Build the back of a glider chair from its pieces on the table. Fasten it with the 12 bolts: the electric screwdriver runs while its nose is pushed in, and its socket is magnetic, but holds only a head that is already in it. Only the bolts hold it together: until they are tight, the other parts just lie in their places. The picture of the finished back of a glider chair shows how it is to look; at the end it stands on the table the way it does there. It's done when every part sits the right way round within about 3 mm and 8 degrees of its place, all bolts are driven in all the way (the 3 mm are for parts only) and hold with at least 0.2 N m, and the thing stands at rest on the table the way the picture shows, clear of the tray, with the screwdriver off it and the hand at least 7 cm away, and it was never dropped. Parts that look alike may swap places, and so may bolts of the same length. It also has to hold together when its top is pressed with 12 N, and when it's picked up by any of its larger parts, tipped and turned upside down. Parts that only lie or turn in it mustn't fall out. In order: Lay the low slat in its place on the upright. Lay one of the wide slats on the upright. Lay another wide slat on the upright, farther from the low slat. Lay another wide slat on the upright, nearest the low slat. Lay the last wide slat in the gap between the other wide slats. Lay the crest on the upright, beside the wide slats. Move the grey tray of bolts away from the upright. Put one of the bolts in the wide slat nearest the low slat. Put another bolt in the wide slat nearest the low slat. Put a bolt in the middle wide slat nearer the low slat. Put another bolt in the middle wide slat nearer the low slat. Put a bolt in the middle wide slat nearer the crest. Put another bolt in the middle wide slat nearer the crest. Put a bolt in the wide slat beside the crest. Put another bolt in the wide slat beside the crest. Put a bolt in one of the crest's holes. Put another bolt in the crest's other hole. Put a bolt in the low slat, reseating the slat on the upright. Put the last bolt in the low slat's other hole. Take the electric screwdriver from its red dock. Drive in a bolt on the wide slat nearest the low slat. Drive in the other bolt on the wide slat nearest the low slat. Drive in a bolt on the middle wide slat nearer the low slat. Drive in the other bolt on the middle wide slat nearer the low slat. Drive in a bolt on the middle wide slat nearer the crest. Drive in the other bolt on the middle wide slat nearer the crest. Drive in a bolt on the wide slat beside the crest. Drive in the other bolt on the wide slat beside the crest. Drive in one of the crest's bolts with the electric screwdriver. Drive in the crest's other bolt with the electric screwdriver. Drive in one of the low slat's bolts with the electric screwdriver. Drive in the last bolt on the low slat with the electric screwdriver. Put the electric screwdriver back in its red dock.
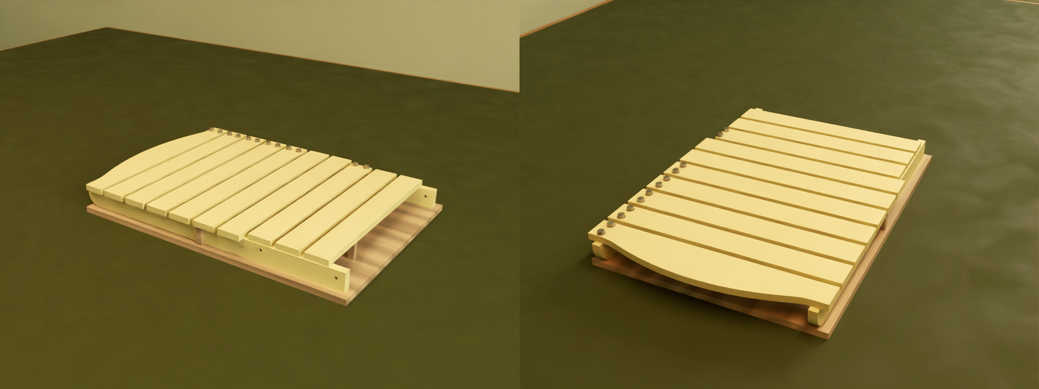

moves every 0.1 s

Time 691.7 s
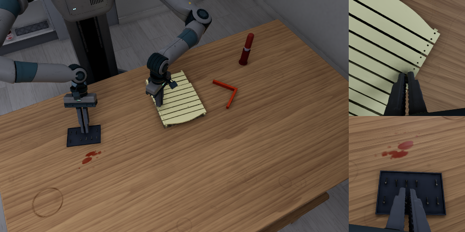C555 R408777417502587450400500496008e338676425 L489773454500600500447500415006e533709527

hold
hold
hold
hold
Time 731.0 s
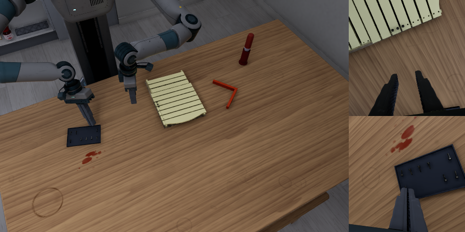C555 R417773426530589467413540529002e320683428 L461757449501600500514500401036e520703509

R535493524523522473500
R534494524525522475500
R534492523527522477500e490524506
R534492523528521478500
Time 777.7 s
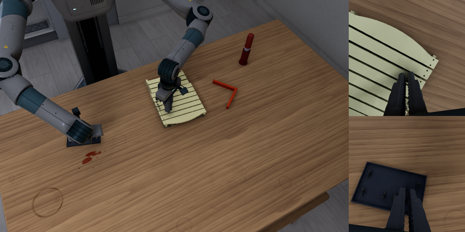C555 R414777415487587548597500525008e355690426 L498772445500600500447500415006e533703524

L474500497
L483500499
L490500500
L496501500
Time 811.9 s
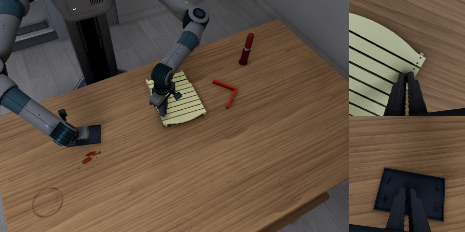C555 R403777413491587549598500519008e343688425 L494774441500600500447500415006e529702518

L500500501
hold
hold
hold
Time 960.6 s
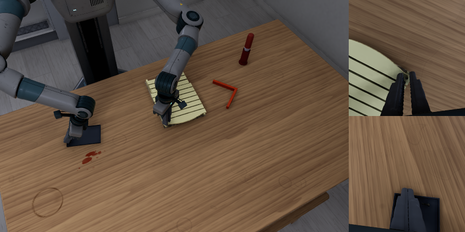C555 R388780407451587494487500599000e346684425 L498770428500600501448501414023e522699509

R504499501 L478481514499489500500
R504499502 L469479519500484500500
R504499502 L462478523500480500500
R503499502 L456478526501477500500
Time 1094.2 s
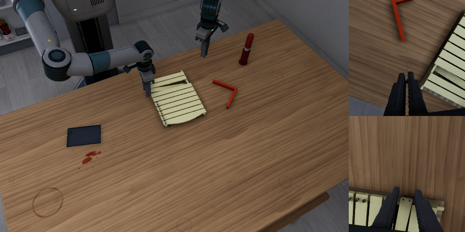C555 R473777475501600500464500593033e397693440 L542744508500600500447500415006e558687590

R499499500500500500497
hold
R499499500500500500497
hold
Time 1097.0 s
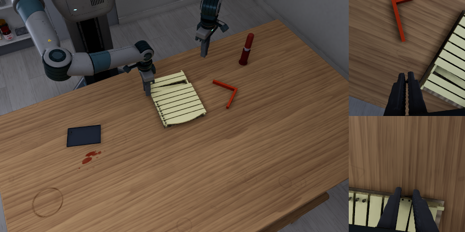C555 R473777475500600500464500593023e398693440 L542744508500600500447500415006e558687590

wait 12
R498499500
hold
R497499499
R496499499
R495498498
R495498498
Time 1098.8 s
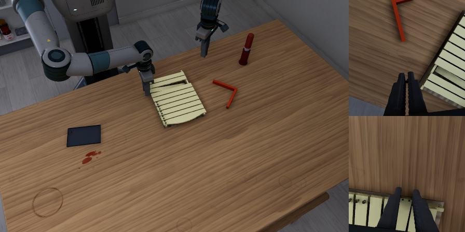C555 R473776475500600500464500593023e397693439 L542744508500600500447500415006e558687590

R495498498
R495498499
R495499499
R495499499
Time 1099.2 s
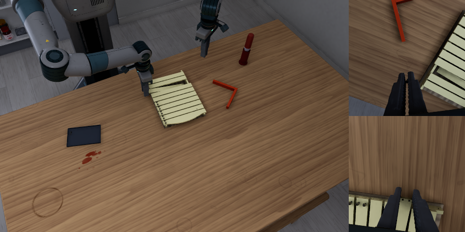C555 R471776474500600500464500593023e395693439 L542744508500600500447500415006e558687590

R495499499
R494498499
R495498498
R495498498
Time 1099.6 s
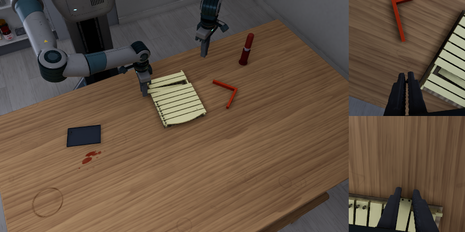C555 R470776473500600500464500593023e394692438 L542744508500600500447500415006e558687590

R495498498
R494499499
R494499499
R495498499
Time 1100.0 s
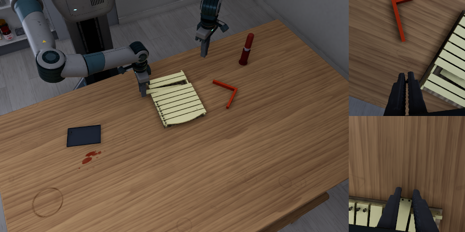C555 R468776472500600500464500593023e393692437 L542744508500600500447500415006e558687590

R496498499
R497498499
hold
hold
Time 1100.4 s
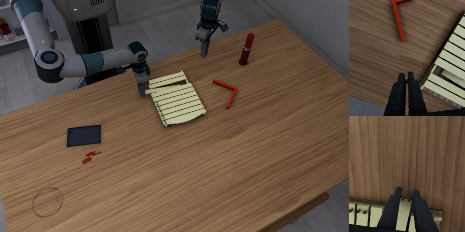C555 R467776472500600500464500593023e392692437 L542744508500600500447500415006e558687590

hold
hold
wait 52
R499499500500500499511
hold
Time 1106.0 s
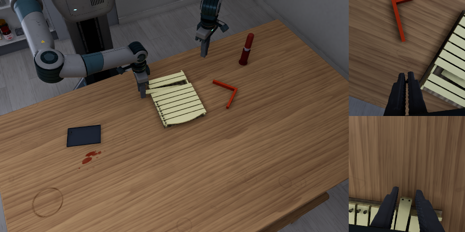C555 R467775472501600500464501593034e392692437 L542744508500600500447500415006e558687590

R499499501500500500500
hold
hold
R499499500
hold
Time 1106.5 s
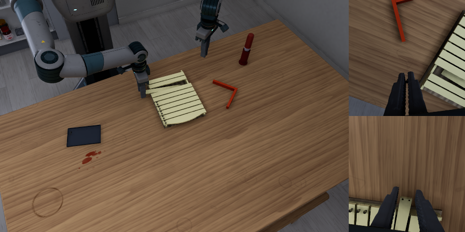C555 R467775472500600500464500593034e392692437 L542744508500600500447500415006e558687590

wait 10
R500499501
R501499501499500501500
R502498502499500502500
R503498502499501503500
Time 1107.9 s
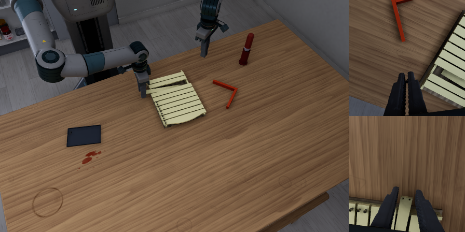C555 R468775472499600499464501593034e393692437 L542744508500600500447500415006e558687590

R504498502499501503500
R505499502498501503500
R504499503498501503500
R504498502498501503500
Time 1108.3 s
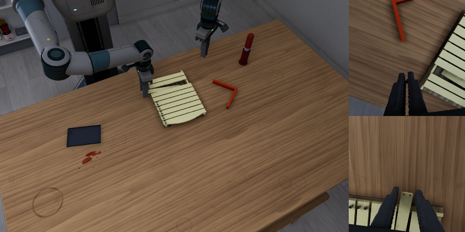C555 R470775473495600497466501594034e398691440 L542744508500600500447500415006e558687590

R504498502498501503500
R504498503499500503500
R504498502499501503500
R503498502499501503500
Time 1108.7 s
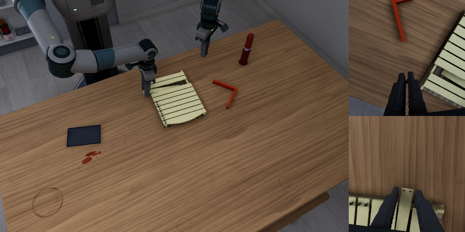C555 R472775474491600496466501594034e402691442 L542744508500600500447500415006e558687590

R502499501
R501499501499500501500
R500499501
hold
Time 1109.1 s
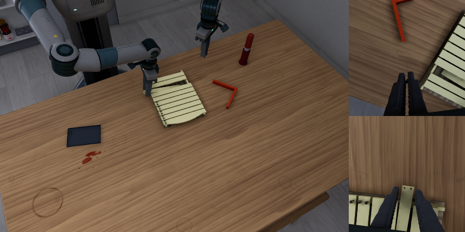C555 R473775474489599495467501594034e404690443 L542744508500600500447500415006e558687590

hold
hold
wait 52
R499499500500500500496
hold
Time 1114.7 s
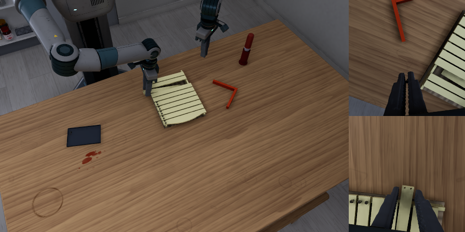C555 R473775474489599495467501594030e404690444 L542744508500600500447500415006e558687590

hold
R498499501500500500496
hold
R499499501500500500496
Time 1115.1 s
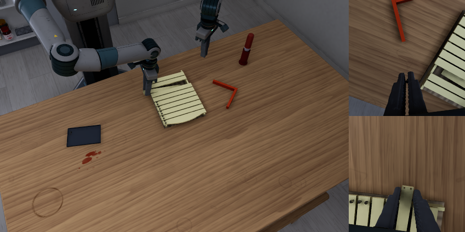C555 R473775474489599495467501594024e404690444 L542744508500600500447500415006e558687590

R499499500
R499499500500500500496
hold
hold
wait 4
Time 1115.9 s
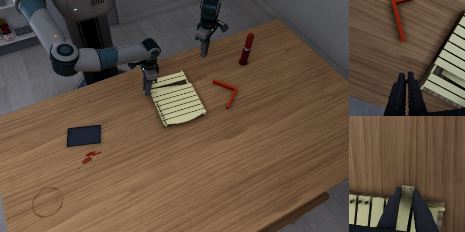C555 R473775474489599495467501594024e404690444 L542744508500600500447500415006e558687590

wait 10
R499498501
R499497501
hold
R499497500500499499500
R499498500500498499500
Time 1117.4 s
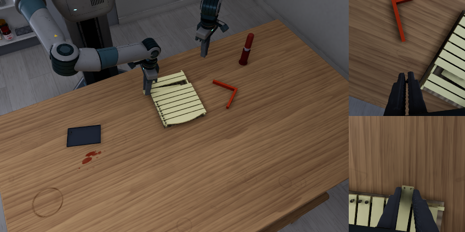C555 R473774474489599495467501594024e404690444 L542744508500600500447500415006e558687590

hold
R499499500500498500500
hold
hold
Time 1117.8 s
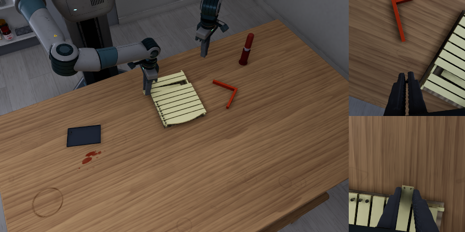C555 R473774474489599495464501593024e404690443 L542744508500600500447500415006e558687590

hold
R499498501
hold
hold
R499499500
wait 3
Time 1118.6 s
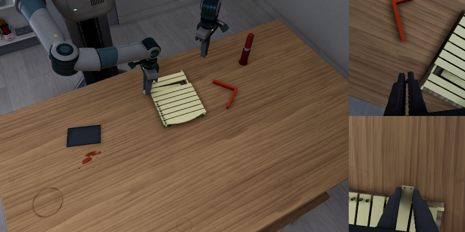C555 R473774474489599495464501593024e404690443 L542744508500600500447500415006e558687590

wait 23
R499498501501499499500
R499498501501499498500
R499498500501500497500
R498498501501500497500
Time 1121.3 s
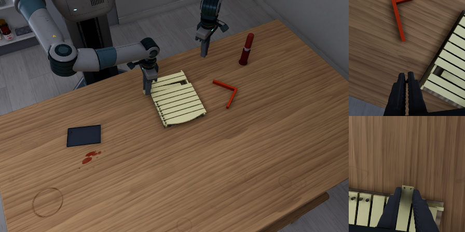C555 R473774474491600496464501593024e403690443 L542744508500600500447500415006e558687590

R498498501501500497500
R499498501501500497500
R499498500502500497500
R499497500502500497500
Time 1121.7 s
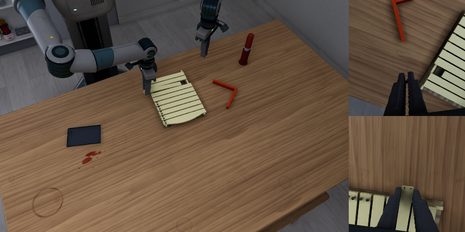C555 R473773474495600497464500593024e401690441 L542744508500600500447500415006e558687590

R498497500501500496500
R499497500501500496500
R500497500501500497500
R501497501501500498500
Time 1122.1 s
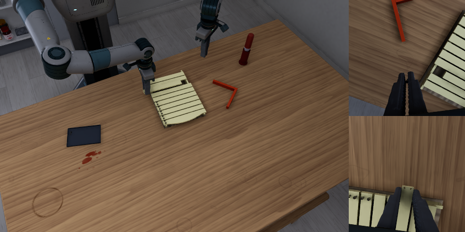C555 R473773474499600499464501593024e398690440 L542744508500600500447500415006e558687590

R503496502501500498500
R505495503
R507493504
R510492505
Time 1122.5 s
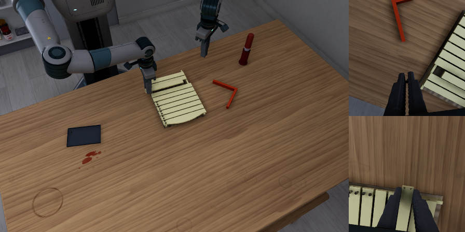C555 R475771475500600500464500593024e399690440 L542744508500600500447500415006e558687590

R512492505
R513492505
R512493505
R510494505499500500500
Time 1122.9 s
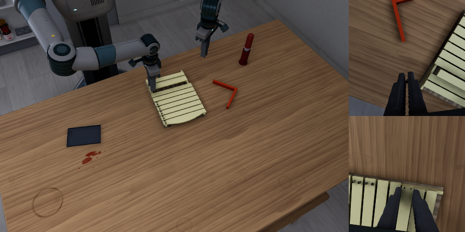C555 R480769476500600500464500593024e403689442 L542744508500600500447500415006e558687590

R507495504
R505496503
R502497502500500500500
hold
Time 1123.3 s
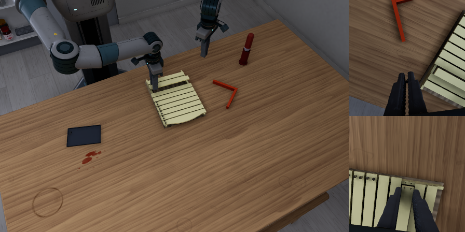C555 R482768477499600499464501593024e406688444 L542744508500600500447500415006e558687590

hold
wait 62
R499501501
R499503501
R499507501
